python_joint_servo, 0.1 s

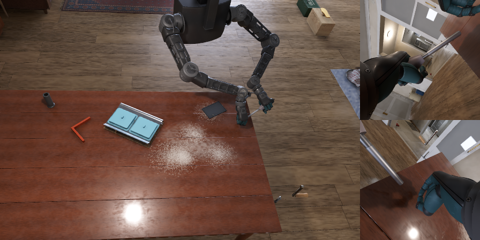R joints 65 0 -93 62 32 -71 76, 603 67 21, -2 -12 -99, 100 -3 -2, 0, tips 17 39 106, 20 53 107, 6 44 66, -10 41 59. L joints 38 51 -71 103 -25 -58 68, 611 278 69, 55 40 -74, -84 26 -48, 0, tips 36 -62 103, 19 -35 72, 5 -33 71, -9 -30 65. Torso joints 416. Base. Camera 1377 -787 1419, -53 28 -80, 37 93 8
right.servo_j([1.140, -0.003, -1.623, 1.073, 0.550, -1.233, 1.322])
right.gripper.move(0.000)
right.move_thumb(0.017, 0.039, 0.106)
right.move_index(0.020, 0.053, 0.107)
right.move_middle(0.006, 0.044, 0.066)
right.move_ring(-0.010, 0.041, 0.059)
left.servo_j([0.665, 0.897, -1.237, 1.793, -0.430, -1.008, 1.181])
left.gripper.move(0.000)
left.move_thumb(0.036, -0.062, 0.103)
left.move_index(0.019, -0.035, 0.072)
left.move_middle(0.005, -0.033, 0.071)
left.move_ring(-0.009, -0.030, 0.065)
torso.move(0.416)
base.move(0.000, 0.000, 0.000)

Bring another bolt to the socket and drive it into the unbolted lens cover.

right.servo_j([1.171, 0.040, -1.602, 1.118, 0.685, -1.249, 1.089])
right.move_thumb(0.018, 0.041, 0.105)
right.move_index(0.019, 0.050, 0.106)
right.move_middle(0.006, 0.044, 0.067)
right.move_ring(-0.010, 0.041, 0.060)
left.servo_j([0.666, 0.899, -1.236, 1.796, -0.423, -1.007, 1.178])
left.move_thumb(0.034, -0.064, 0.102)
left.move_index(0.022, -0.045, 0.058)
left.move_middle(0.005, -0.044, 0.061)
left.move_ring(-0.010, -0.040, 0.052)
